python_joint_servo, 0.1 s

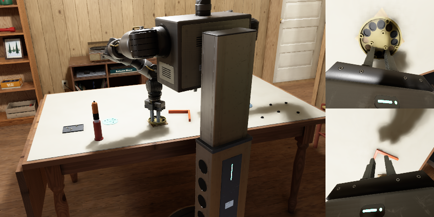R joints 92 31 -115 119 -67 -10 80, 428 -220 919, -1 0 -100, -100 -9 0, 26. L joints 79 1 -125 95 -56 -14 -58, 409 52 788, 1 0 -100, -88 -48 -1, 28. Torso joints 812. Base. Camera -957 743 1509, 81 -44 -39, -49 -87 -3
right.servo_j([1.608, 0.550, -2.013, 2.073, -1.176, -0.168, 1.391])
right.gripper.move(0.026)
left.servo_j([1.378, 0.018, -2.184, 1.660, -0.973, -0.250, -1.021])
left.gripper.move(0.028)
torso.move(0.812)
base.move(0.000, 0.000, 0.000)

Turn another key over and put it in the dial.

left.gripper.move(0.021)
